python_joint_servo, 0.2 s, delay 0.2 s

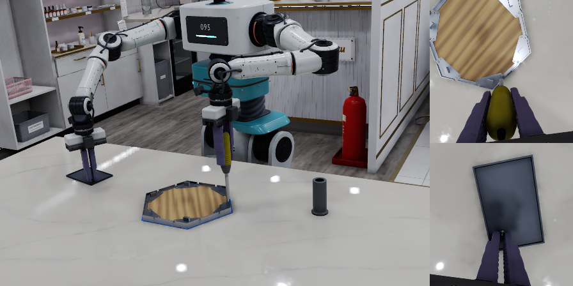R joints 85 14 -126 51 -69 59 139, 582 -174 18, 0 0 -100, -96 27 0, 8. L joints 71 65 -75 105 82 -90 140, 438 339 156, 0 0 -100, -98 -18 0, 34. Torso joints 399. Base. Camera 1464 1359 721, -66 -68 -34, -70 71 -7
right.servo_j([1.484, 0.238, -2.193, 0.888, -1.199, 1.030, 2.419])
right.gripper.move(0.008)
left.servo_j([1.240, 1.130, -1.313, 1.833, 1.423, -1.567, 2.439])
left.gripper.move(0.034)
torso.move(0.399)
base.move(0.000, 0.000, 0.000)

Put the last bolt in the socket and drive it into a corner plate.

right.servo_j([1.470, 0.230, -2.192, 0.869, -1.200, 1.025, 2.413])
right.gripper.move(0.009)
left.servo_j([1.235, 1.126, -1.314, 1.831, 1.420, -1.563, 2.441])
left.gripper.move(0.024)
